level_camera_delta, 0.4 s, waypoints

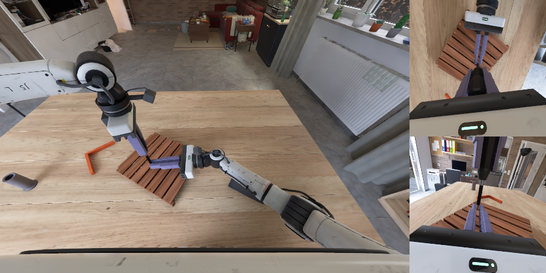R -207 499 272, -99 12 -3, -3 0 100, 9. L -215 384 273, 0 100 0, 32 0 -95, 29. Base. Head 0 50. Camera 581, 0 77 64, 100 0 0

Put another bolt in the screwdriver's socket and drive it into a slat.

R500500500500500500507 L500500501500500500471 B500500500
